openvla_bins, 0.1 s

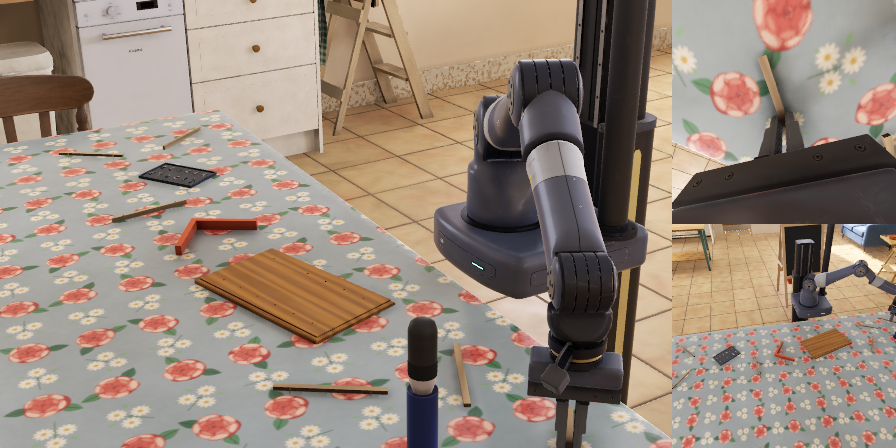R 297 274 1259, 2 92 40, -97 -7 21, 8. Base. Camera 773, -3 -92 -40

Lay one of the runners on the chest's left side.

128 127 128 128 128 128 1 128 128 128
